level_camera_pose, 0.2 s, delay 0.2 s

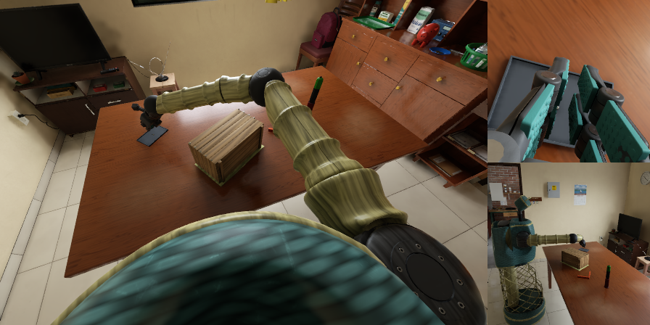R -510 610 689, -59 74 33, 48 0 88, 13. Base. Head -17 54. Camera 686, 0 81 59, 100 0 0
R372652422441574533548500588013 B500500500 E500500

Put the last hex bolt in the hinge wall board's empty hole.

R372660423436571531544500590013
